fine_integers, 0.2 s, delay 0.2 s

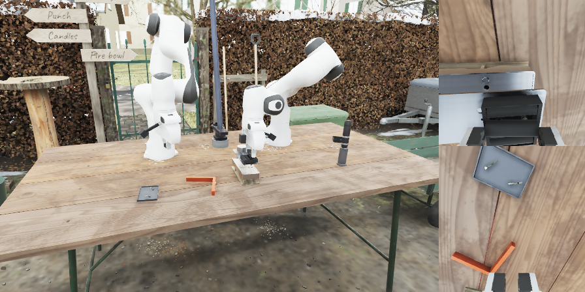R 429 -361 188, 0 0 -100, -97 -26 0, 12. L 479 -7 135, 9 -5 -99, 99 -9 9, 49. Camera 1521 -467 575, -90 27 -34, 29 96 0
42915,-36102,18770,-24912,19138,35,1158,47867,-711,13525,22535,20505,543,4871

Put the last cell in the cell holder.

42918,-36092,18769,-24913,19135,34,1158,47981,-819,13094,23029,20986,-334,4614
